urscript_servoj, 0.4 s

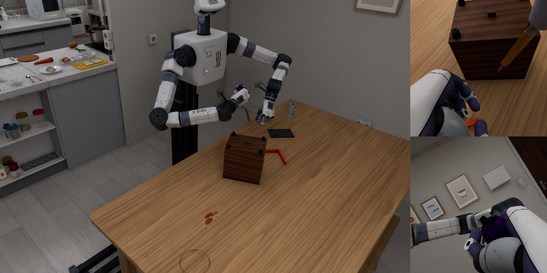R joints 24 44 -38 114 144 -53 -17, 357 -35 368, -67 74 -10, 64 63 43, 0, tips 34 65 102, 20 38 68, 5 36 68, -9 32 64, -21 30 62. L joints 67 38 -84 106 77 -55 36, 457 12 185, -41 -19 -89, -74 64 20, 4, tips 18 -33 107, 18 -61 108, 6 -43 74, -10 -40 66, -21 -39 60. Torso joints 761. Base. Camera 1313 -1340 1065, -57 62 -53, 73 69 2
servoj([0.4188, 0.7617, -0.6587, 1.9812, 2.5183, -0.9287, -0.3045]) # right
rq_move(255) # right
set_thumb([0.034, 0.065, 0.102]) # right
set_index([0.020, 0.038, 0.068]) # right
set_middle([0.005, 0.036, 0.068]) # right
set_ring([-0.009, 0.032, 0.064]) # right
set_little([-0.021, 0.030, 0.062]) # right
servoj([1.1724, 0.6564, -1.4604, 1.8556, 1.3420, -0.9516, 0.6250]) # left
rq_move(244) # left
set_thumb([0.018, -0.033, 0.107]) # left
set_index([0.018, -0.061, 0.108]) # left
set_middle([0.006, -0.043, 0.074]) # left
set_ring([-0.010, -0.040, 0.066]) # left
set_little([-0.021, -0.039, 0.060]) # left
set_torso([0.761])
set_base([0.000, 0.000, 0.0000])

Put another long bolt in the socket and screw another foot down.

servoj([0.4286, 0.8494, -0.4478, 1.9129, 2.5509, -1.1076, 0.0783]) # right
set_thumb([0.033, 0.068, 0.100]) # right
set_index([0.021, 0.047, 0.056]) # right
set_middle([0.004, 0.046, 0.058]) # right
set_ring([-0.011, 0.044, 0.053]) # right
set_little([-0.022, 0.039, 0.047]) # right
servoj([1.0711, 0.6421, -1.4145, 1.9876, 0.9761, -0.8184, 1.0146]) # left
set_middle([0.006, -0.043, 0.075]) # left
set_base([0.000, 0.000, 0.0001])
